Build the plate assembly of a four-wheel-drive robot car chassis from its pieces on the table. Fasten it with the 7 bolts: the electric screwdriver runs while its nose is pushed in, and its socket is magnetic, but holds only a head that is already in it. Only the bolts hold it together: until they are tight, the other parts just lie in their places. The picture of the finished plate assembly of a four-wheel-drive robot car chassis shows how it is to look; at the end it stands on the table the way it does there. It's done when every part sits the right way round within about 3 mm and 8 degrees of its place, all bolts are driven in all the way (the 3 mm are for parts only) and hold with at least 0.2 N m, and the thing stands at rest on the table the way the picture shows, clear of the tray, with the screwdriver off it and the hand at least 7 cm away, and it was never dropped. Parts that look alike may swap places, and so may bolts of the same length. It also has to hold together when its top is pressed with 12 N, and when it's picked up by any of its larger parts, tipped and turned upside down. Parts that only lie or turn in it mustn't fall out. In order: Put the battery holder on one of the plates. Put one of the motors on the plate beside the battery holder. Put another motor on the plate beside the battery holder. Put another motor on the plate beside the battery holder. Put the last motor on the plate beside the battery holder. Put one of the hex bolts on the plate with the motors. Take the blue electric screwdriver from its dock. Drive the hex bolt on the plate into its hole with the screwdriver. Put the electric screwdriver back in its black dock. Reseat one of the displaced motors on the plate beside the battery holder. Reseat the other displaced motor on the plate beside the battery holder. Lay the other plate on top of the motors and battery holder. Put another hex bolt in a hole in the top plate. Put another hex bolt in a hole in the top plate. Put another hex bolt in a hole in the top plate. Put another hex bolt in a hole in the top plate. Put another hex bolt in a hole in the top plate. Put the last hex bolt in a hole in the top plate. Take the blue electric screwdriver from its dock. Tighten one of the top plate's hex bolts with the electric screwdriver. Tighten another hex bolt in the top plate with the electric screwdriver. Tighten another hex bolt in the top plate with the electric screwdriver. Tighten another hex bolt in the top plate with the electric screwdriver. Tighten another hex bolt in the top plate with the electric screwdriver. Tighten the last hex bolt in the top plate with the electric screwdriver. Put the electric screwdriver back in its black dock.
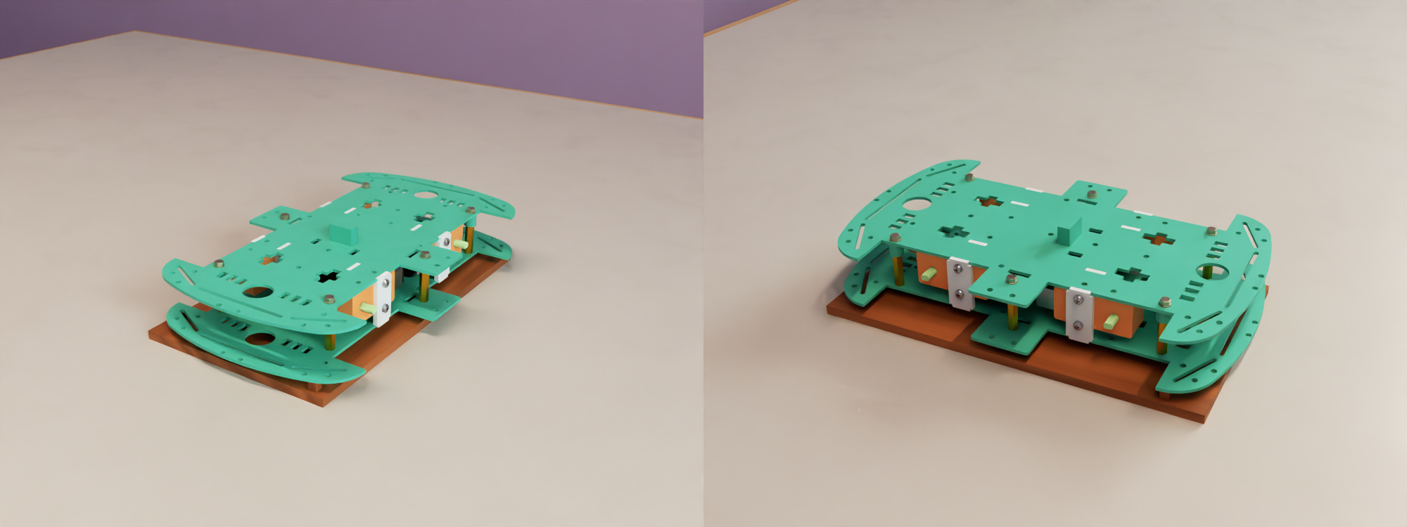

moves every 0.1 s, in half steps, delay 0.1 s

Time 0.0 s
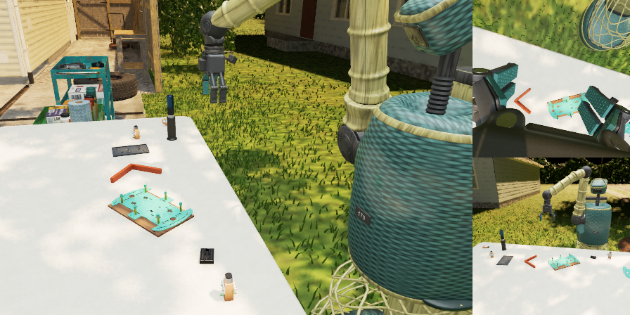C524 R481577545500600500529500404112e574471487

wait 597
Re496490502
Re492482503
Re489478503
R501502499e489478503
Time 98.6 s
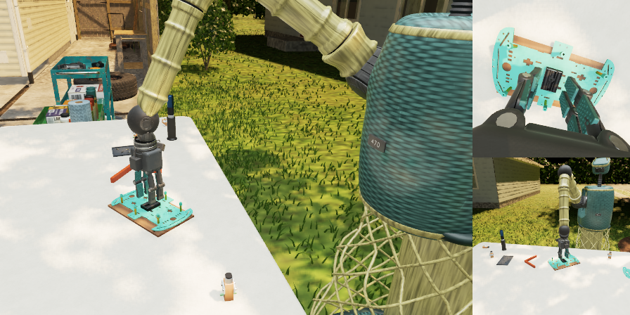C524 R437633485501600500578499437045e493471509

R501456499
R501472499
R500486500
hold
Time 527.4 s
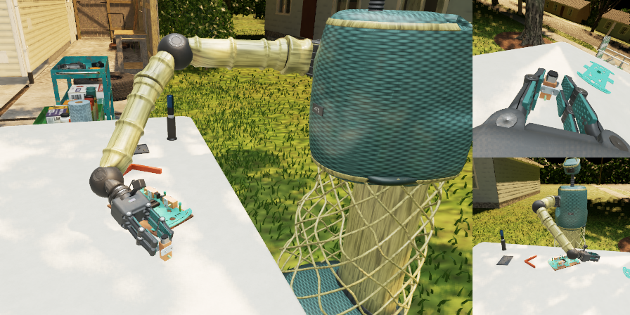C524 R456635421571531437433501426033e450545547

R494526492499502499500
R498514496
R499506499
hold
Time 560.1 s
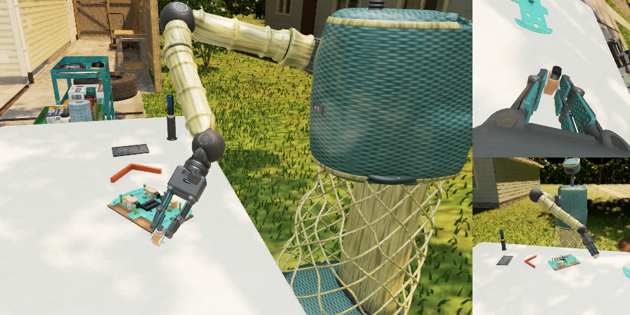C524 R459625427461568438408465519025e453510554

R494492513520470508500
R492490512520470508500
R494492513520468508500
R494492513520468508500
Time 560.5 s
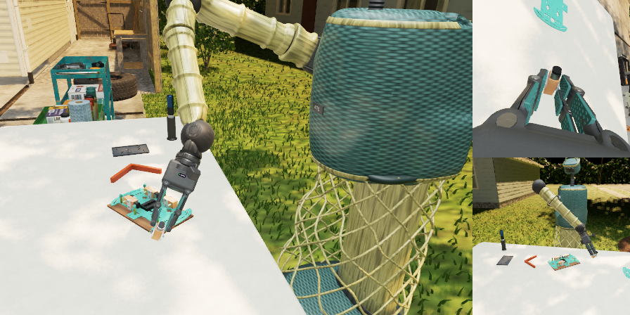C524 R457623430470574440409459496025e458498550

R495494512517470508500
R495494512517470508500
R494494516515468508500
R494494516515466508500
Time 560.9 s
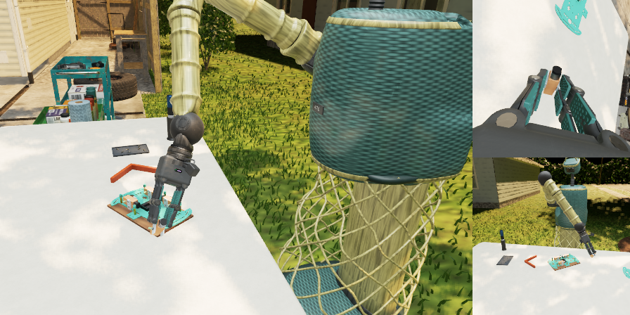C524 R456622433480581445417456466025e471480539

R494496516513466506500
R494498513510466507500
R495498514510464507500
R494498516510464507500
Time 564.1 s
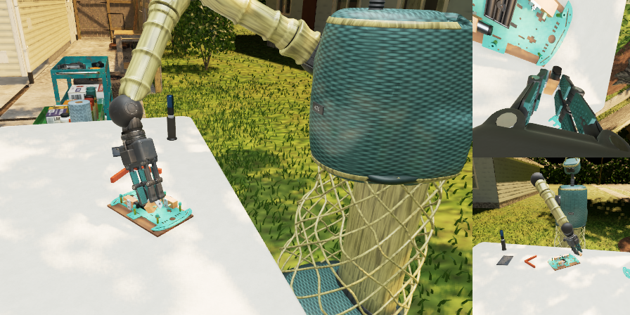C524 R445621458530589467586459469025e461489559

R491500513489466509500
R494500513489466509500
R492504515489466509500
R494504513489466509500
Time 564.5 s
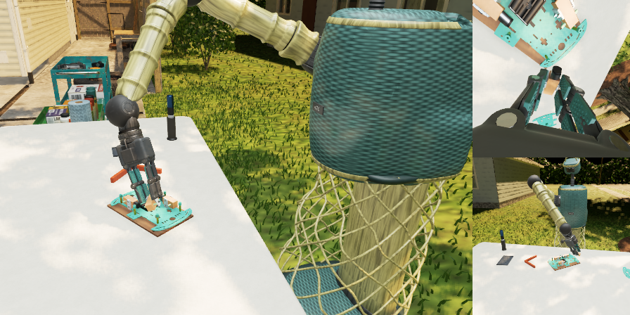C524 R443622461533589469593464495025e458493565

R495502512488466510500e487528535
R495500514488466510500
R495500514488466508500
R492500512488468508500
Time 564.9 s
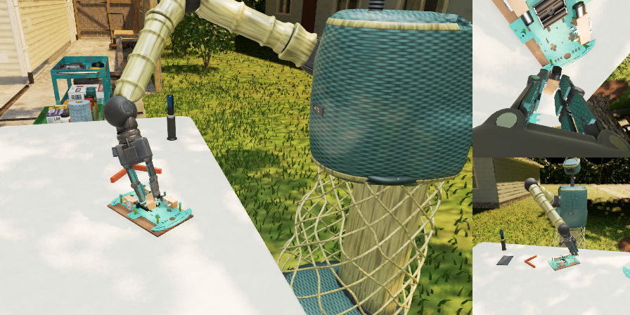C524 R441622464534589469593472522025e455499572

R492504512489468509500
R491502513488468510500
R489502515488466510500
R491502516488466510500
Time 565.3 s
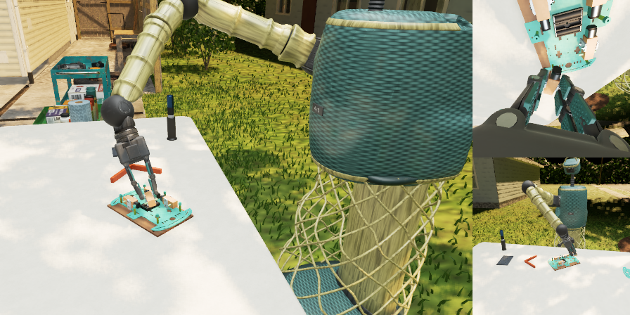C524 R440623467535589470586482547025e453504578

R491502513486468509500
R494502513486468509500
R495506514488470510500
R495510512489472509500
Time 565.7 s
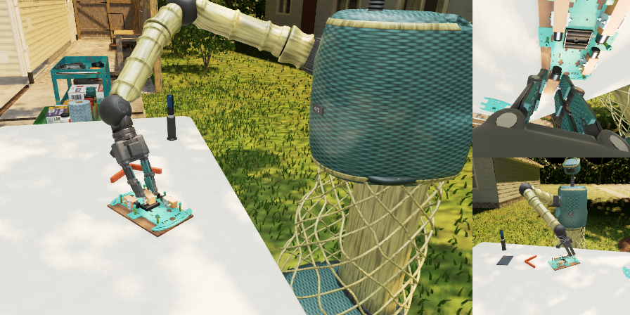C524 R438624470536588470573493568025e452508583

R495516509492478506500
R497520506494486503500
R500520503
R500512500499498501500
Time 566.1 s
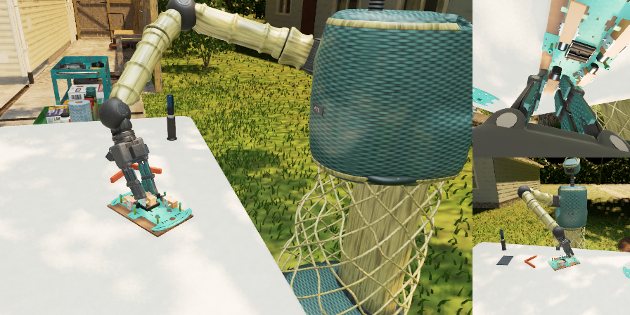C524 R437627472537588470563500578025e451513585

hold
hold
R501500501
hold
hold
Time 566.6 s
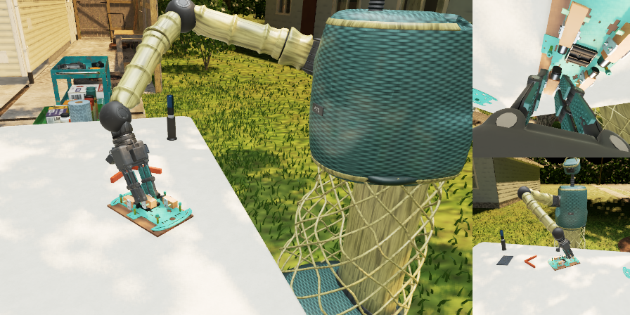C524 R437629472537588470562501578025e451513585

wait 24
R501500499
R501504499501500501500
R500510497503500503500
R501518496504500504500
R503524497506500505500
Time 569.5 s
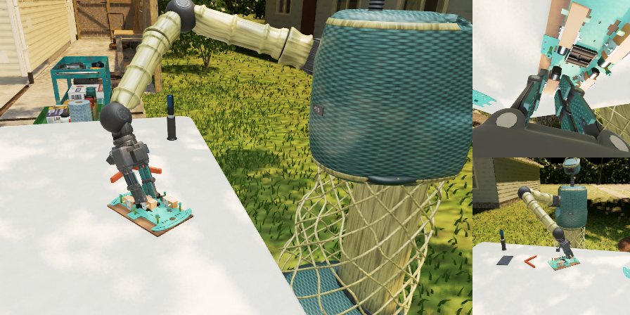C524 R437630472535589471562500578025e451513583

R504524498506500505500
R504522498506500505500
R503516500504500504500
R501510501503500503500
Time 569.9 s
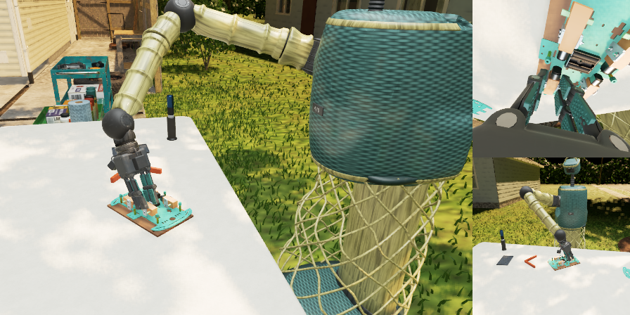C524 R438635471532591475562499578025e451512578

R500504500
R500504500
hold
R501502501
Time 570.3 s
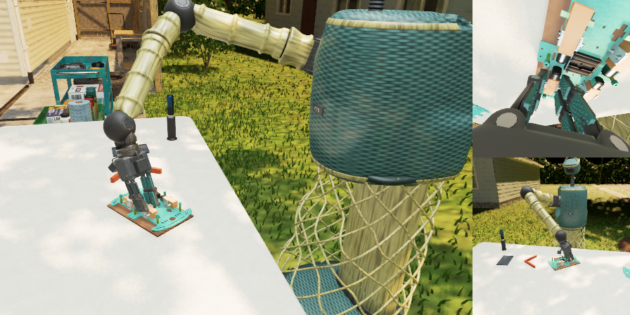C524 R437637472532592476562499578025e451513577

hold
R501498501
hold
R501498501
hold
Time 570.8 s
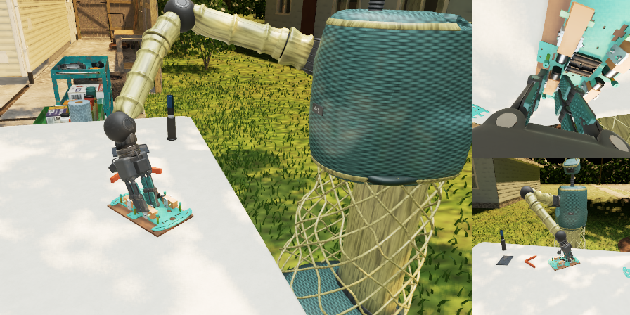C524 R438637472531592476562499578025e451512578

hold
R500500500
R501500499
R501502499500500497500
R500502500495500493500
R499502501492500490500
R496504502492500490500
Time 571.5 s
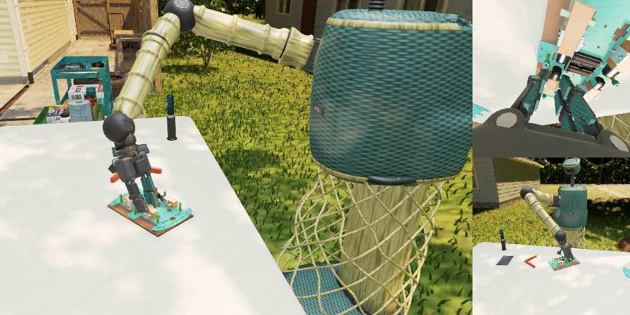C524 R438637472534590474562499578025e450516580

hold
R500502500499500499500
R500502500
hold
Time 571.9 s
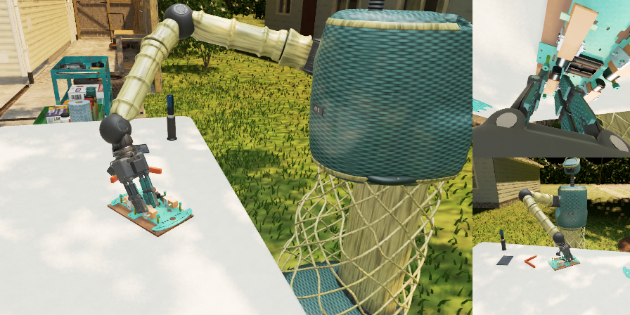C524 R437637472537588472562499578025e449518582

hold
hold
hold
R500502500500500500515
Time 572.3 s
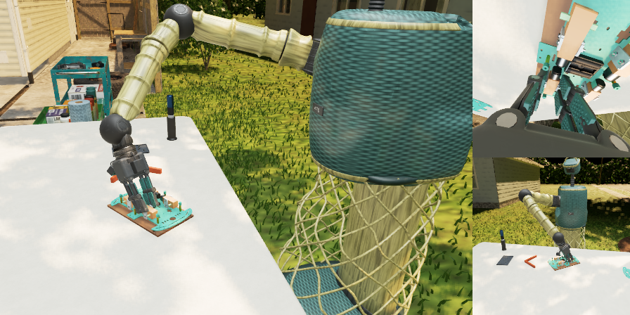C524 R437637472538588472562499578025e449519582

R500500500500500500507
hold
hold
hold
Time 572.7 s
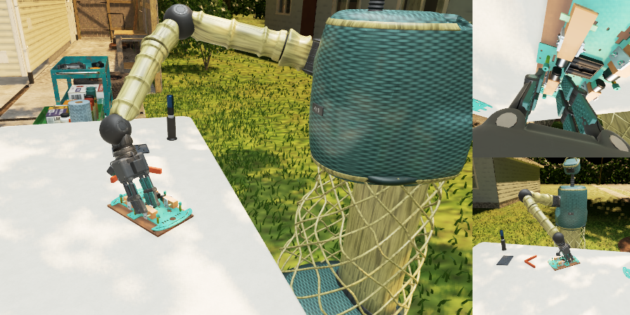C524 R437637472538588472562499578032e449519582

hold
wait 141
R500496500
R499488504
R496472507500502500500
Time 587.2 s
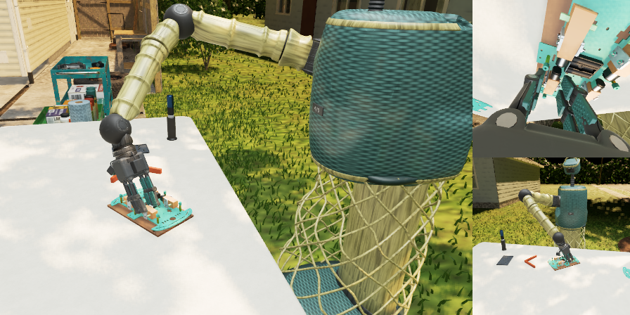C524 R437636472538588472562499578032e449518582

R493458510500504500478e505480521
R491452516504508498500
R488452525507512495500
R485462540508520494500
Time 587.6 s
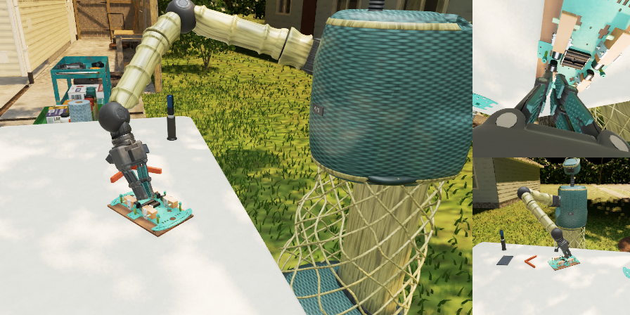C524 R435627476537588472567496574010e451512587

R480474555512528492500
R479484562515532492500
R479488562515534492500
R480490560514534494500
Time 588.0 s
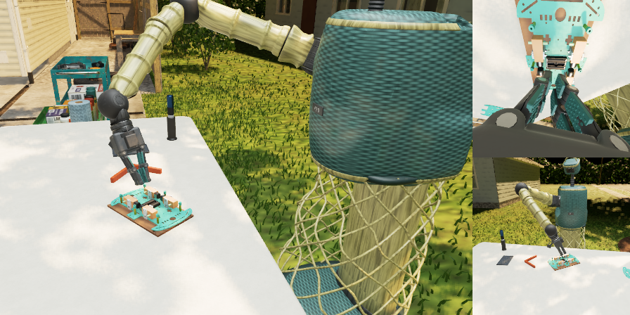C524 R430623489535589472582486556010e454504595

R480490560515532495500
R479490562515534495500
R482492562515534495500e517472529
R483494560514534497500
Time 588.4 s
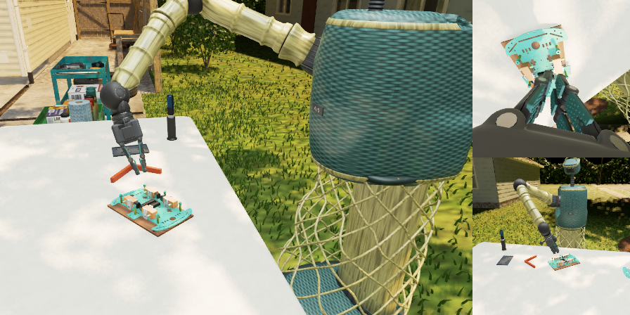C524 R426621502532591472592478532010e458497601

R483494557515532498500
R481494559514532499500
R480496560514534499500
R479496565514536502500
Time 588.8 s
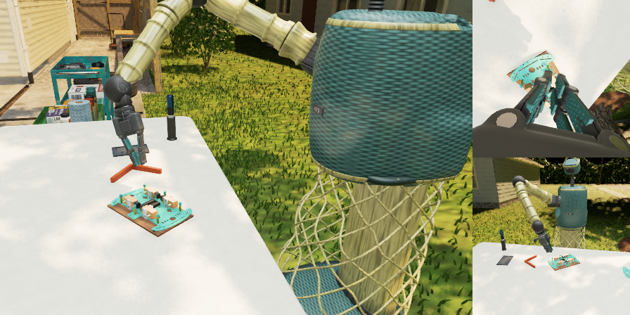C524 R422620515526593474597474505010e462490606

R480496563513534504500
R483496557513534504500
R483498555513536506500
R483498555513536509500
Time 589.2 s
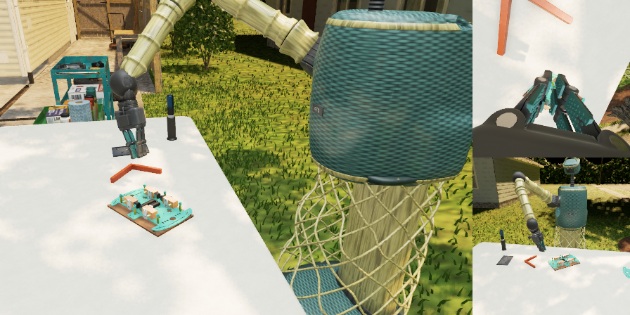C524 R418620528516596477595478477010e467482607

R484500556513534509500
R484500556510534509500
R483500555509534511500
R483502555509534514500
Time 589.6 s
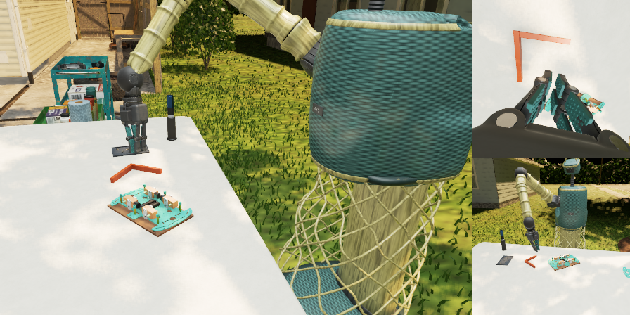C524 R414620541504598481587487452010e472473604

R483502552508532515500
R481500553506532517500
R480498552506532517500
R481498553505532518500
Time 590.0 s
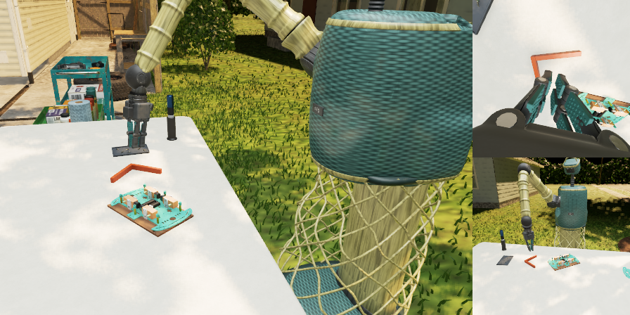C524 R410620552489598487573499432010e476465596

R481500550504532520500
R485504549502532521500
R484504547504532522500
R482502549503530524500
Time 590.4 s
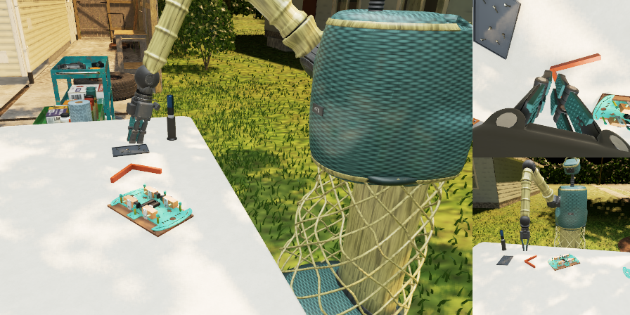C524 R406621563472596493554510417010e479460583

R481500548500530524500
R484502547498528523500
R485506546497526524500
R487508547497526527500
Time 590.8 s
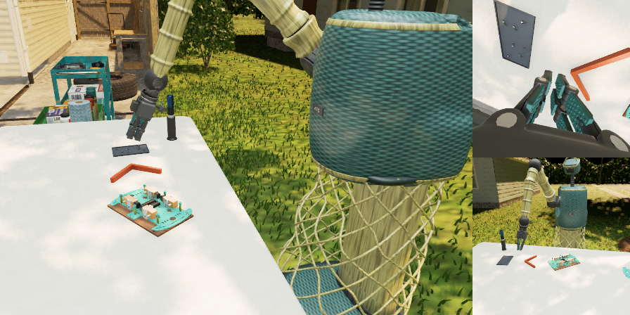C524 R402621574455589499533516407010e479460570

R488506549497526527500
R488508549494526527500e485528445
R485508546493526529500
R484510545493524529500
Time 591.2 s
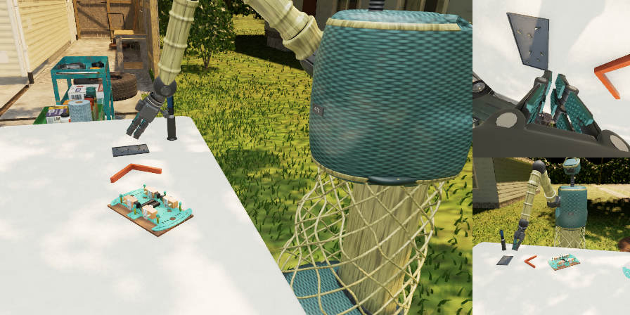C524 R399622584438578506511516402010e476466560

R484510542493522529500
R485510543491522530500
R485510543489520530500
R486512542490518529500
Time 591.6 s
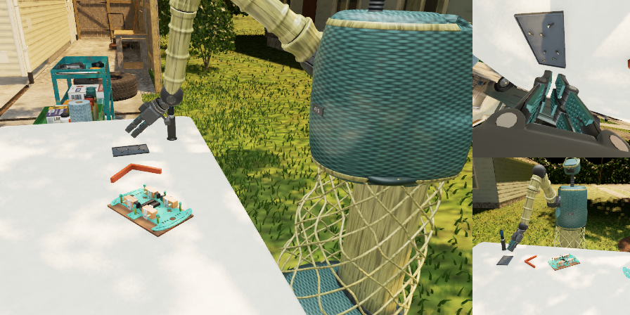C524 R396624594424564512492509401010e470474560

R489516539491516527500
R491522530493514523500
R495526523494510516500
R496522513496506510500
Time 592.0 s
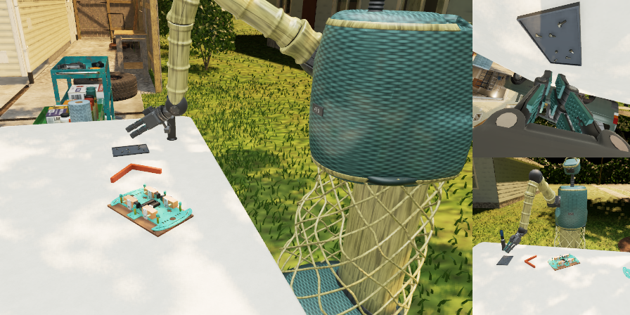C524 R393628601416552517481501402010e464483564

R497518506497504506500
R500510500
hold
hold
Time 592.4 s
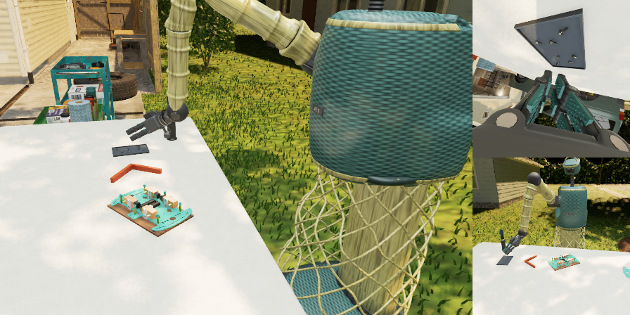C524 R393631602415550518480500402010e462486565

hold
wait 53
R499502501
R494508503
R487516502
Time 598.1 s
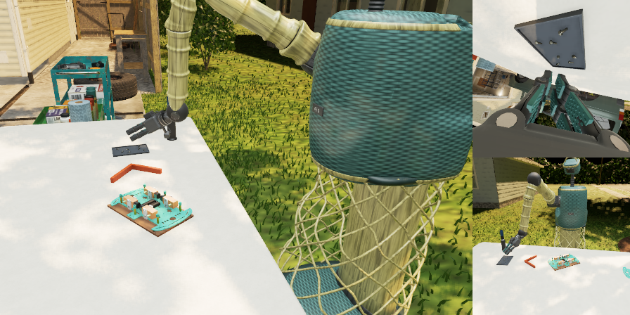C524 R393632602415550517480500402010e461487565

R480524504
R476532505
R476538505
R480534504501498501500
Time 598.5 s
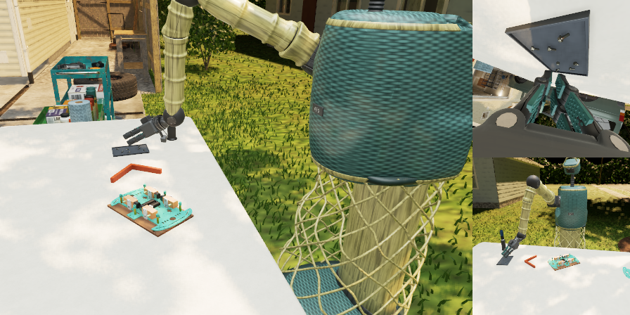C524 R388638603415550517480500402010e458494566

R487526502
R496514499500500500500
R500506497
R500502497
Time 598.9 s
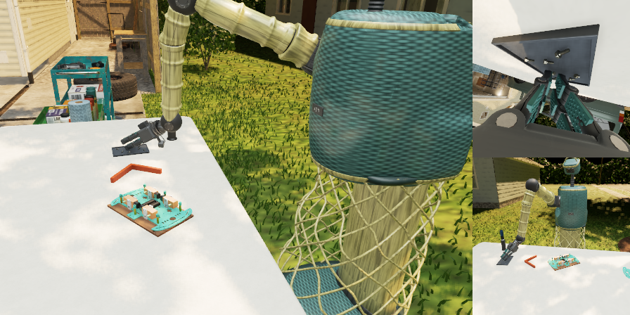C524 R386642603415550517480500402010e456498566

R500502497
hold
R501500499500500500495
R501500499500500500495
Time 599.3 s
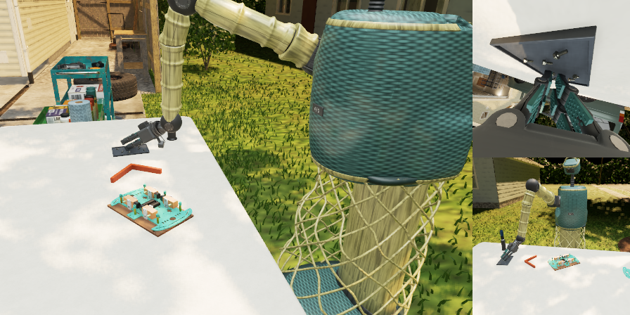C524 R386643603415549517480500402007e456498566

R500500500500500500493
hold
hold
R501498499
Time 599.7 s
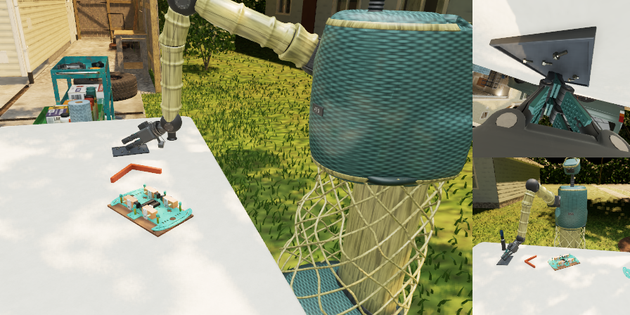C524 R386643603415550517480500402000e456499566

hold
hold
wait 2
R500500500500500500514
R501500499500500500511
